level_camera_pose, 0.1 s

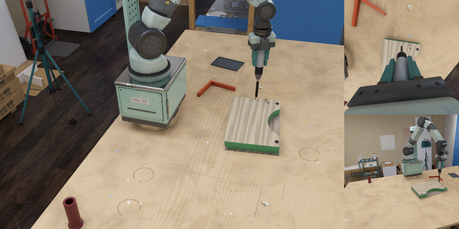R 316 761 1393, 0 100 0, 99 0 11, 32. Camera 1749, -3 58 81, 100 5 0
R579690598500600500599500511032

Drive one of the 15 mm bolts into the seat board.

R579691598500600500599500511000
